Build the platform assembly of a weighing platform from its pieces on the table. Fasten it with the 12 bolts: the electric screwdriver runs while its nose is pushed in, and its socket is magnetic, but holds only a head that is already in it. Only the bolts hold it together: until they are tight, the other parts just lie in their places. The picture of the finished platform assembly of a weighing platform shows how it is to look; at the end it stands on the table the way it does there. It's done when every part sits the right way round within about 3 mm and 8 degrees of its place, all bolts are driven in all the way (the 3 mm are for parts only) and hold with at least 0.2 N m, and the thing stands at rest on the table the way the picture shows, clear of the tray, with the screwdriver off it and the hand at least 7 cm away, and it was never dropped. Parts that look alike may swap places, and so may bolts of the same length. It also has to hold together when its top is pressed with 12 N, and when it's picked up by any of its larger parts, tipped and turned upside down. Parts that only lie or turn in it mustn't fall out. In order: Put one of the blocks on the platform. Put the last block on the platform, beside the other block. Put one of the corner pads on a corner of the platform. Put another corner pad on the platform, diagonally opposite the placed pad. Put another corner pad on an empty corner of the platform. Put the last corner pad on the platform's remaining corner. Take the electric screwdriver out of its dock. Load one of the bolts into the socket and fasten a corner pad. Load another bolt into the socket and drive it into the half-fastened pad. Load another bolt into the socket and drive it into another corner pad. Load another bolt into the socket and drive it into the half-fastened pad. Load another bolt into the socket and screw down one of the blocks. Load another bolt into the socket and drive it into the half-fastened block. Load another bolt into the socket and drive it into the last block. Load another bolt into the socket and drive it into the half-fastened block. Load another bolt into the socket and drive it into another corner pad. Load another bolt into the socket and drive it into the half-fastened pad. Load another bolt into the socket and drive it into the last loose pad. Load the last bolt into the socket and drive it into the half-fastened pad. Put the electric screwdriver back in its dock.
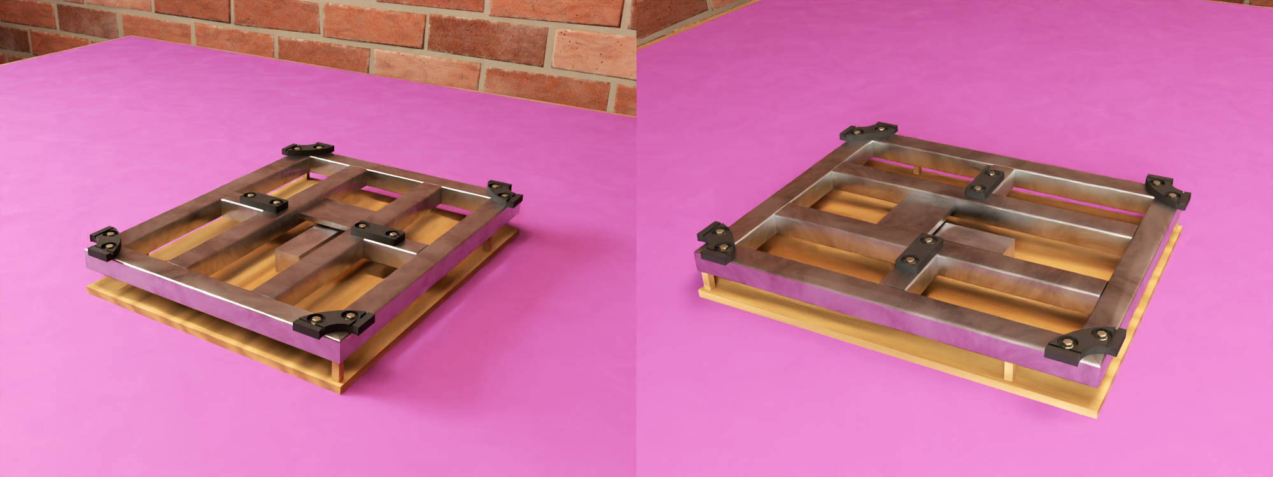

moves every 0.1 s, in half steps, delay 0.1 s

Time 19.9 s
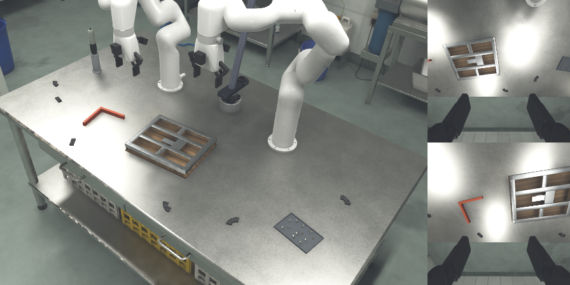C541 R426737626499600500577501436089e420683731 L504715577499600501577501437089e605672597

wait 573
R495504497500502500500
R488508495500504500466
R470518489500512500500
R454530481500518500500
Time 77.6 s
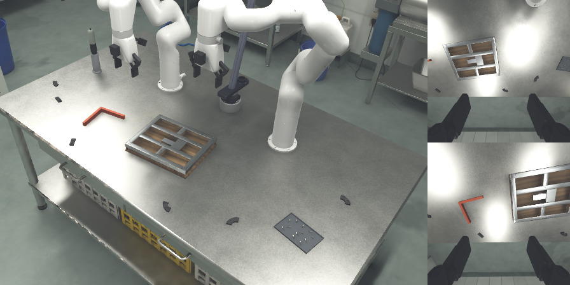C541 R424739625499600500576501435085e420683731 L504715577499600501577501437089e605672597

R436544475500524500500
R428548471498528501500
R425552472498530501500e505490466
R426552472498528501500
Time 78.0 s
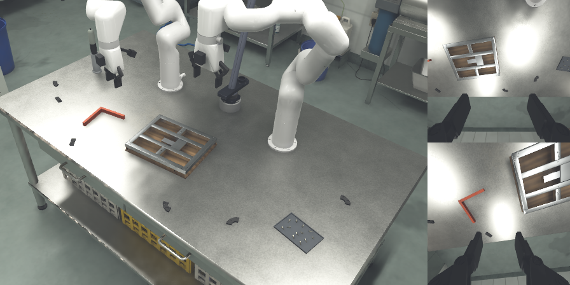C541 R410748619499600500562501421055e423680725 L504715577499600501577501437089e605672597

R426558472500528500500
R430558471498528501500
R433560472499528502500e480510456
R433564474499526502500
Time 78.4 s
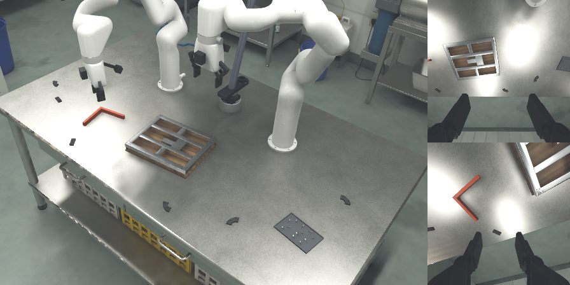C541 R394761613499600501544501410055e423678715 L504715577499600501577501437089e605672597

R438566475498526501500
R438568475498526501500
R438568475499524502500
R440568476499522502500
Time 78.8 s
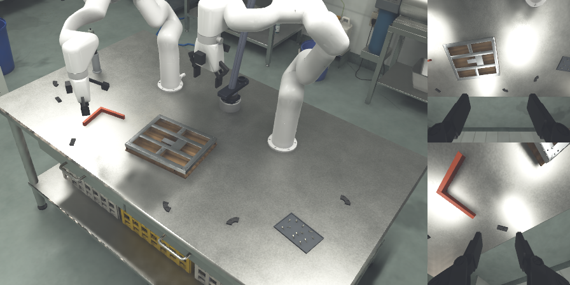C541 R380775608500600502525502403055e414685706 L504715577499600501577501437089e605672597

R440570474499524502500
R442570476498524501500
R450564476498520501500
R456558481499518502500
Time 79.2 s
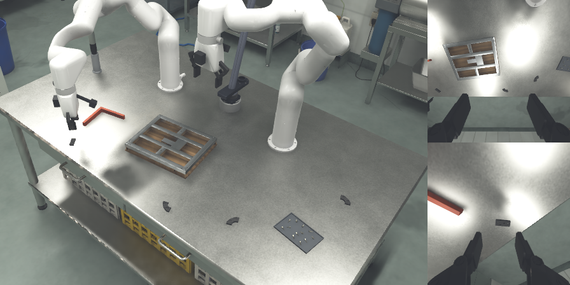C541 R367789602500600501508501400055e404695698 L504715577499600501577501437089e605672597

R469542485499512502500e488526476
R481526490498508501500
hold
hold
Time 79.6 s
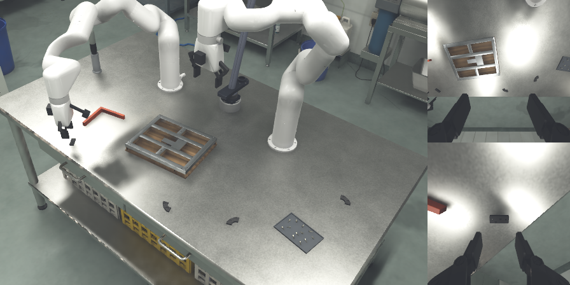C541 R361797600500600500499500400055e400701693 L504715577499600501577501437089e605672597

R502500499501500502500
hold
hold
hold
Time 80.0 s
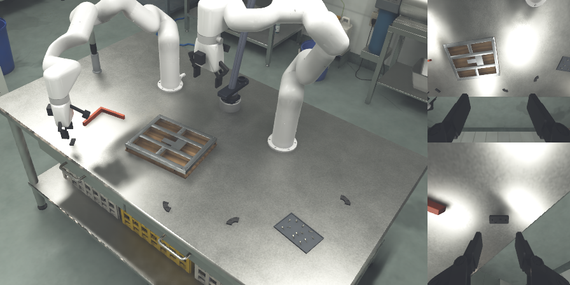C541 R361797600499600501499501400055e400701693 L504715577499600501577501437089e605672597

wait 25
R500506500
R504512499
R510526499
R516534498
R515536500
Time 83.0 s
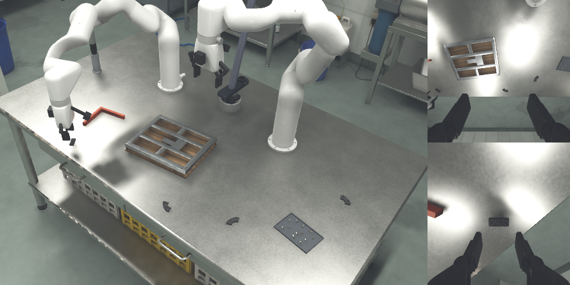C541 R362800600499600501499501400055e400702693 L504715577499600501577501437089e605672597

R508528500
R504522499
R502520499
R498512501
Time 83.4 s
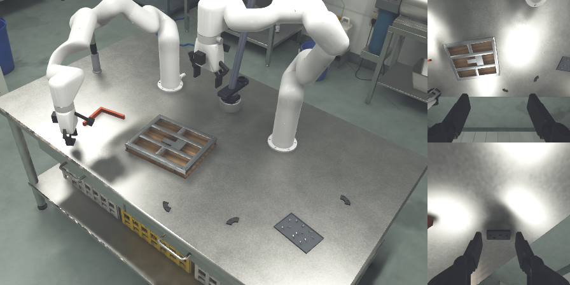C541 R364807600499600501499501400055e398704692 L504715577499600501577501437089e605672597

R498506501
hold
hold
R500500500500500500477
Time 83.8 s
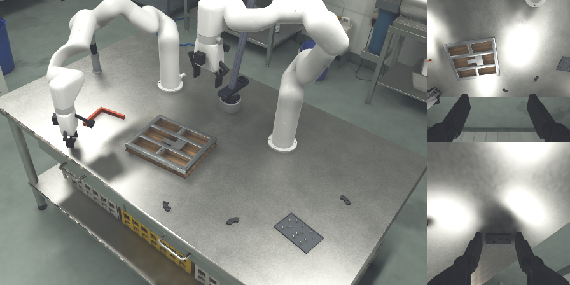C541 R364809600499600501499501400055e398705692 L504715577499600501577501437089e605672597

hold
hold
hold
hold
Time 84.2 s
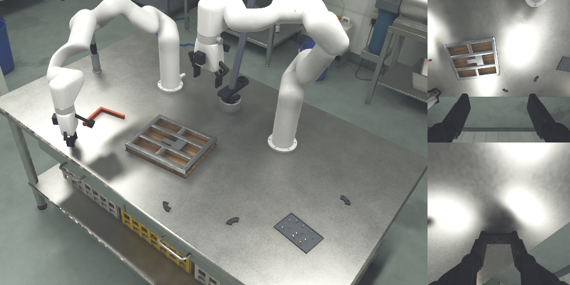C541 R364809600499600501499501400041e398705692 L504715577499600501577501437089e605672597

hold
hold
hold
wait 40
R500498500 L498500501501498502500
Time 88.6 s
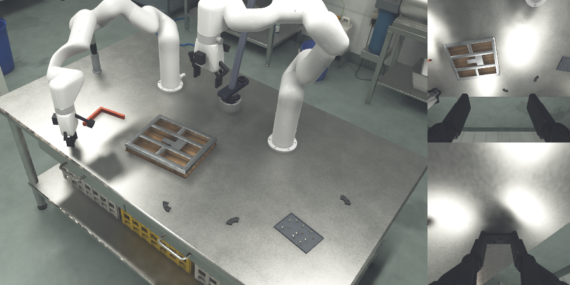C541 R364809600499600501499501400041e398705692 L504715577499600501577501437089e605672597

R502494499 L494502502503494503500
R504484499499502498500 L488508503508486506460
R506468498497506497500 L481516505516472514460
R512452499496512493500e514474513 L473520507524460521460
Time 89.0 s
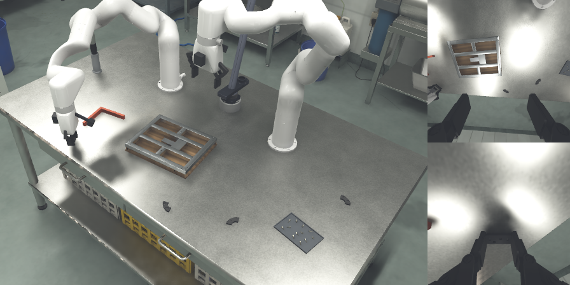C541 R365806599500600500498500400041e398705692 L502716577495600505582507444089e606672597

R527436499493526487500 L465522507531452523460
R541424500489538480500 L459528511535448524460
R546418502487546474500 L459530511539446523461
R552416501490550470500 L461530510544448519500
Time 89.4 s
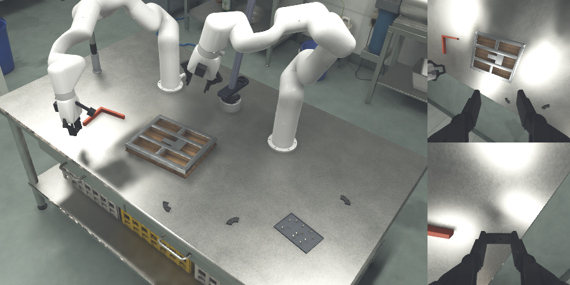C541 R371791599509599492476495403041e402698698 L494722579475594522593530480055e610674598

R560414501491554465500e530462542 L459534511548448518500
R562416500492554463500 L459536511550452516500
R562418500496556460500 L457540511553454513500
R564424498499556455500 L459538509554456511500
